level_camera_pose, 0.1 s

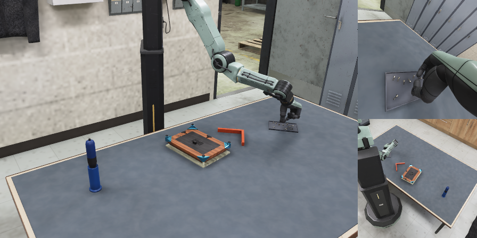R 573 804 1607, -1 100 6, 77 -4 64, 2, tips 22 41 129, 24 71 131, 8 52 89, -14 48 79. Base. Camera 836, 0 44 90, 100 -1 0
R643701652499600506577496564002t500500500i500500500m500500500r500500500 B500500500

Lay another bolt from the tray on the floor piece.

R643702652499600506577496564002
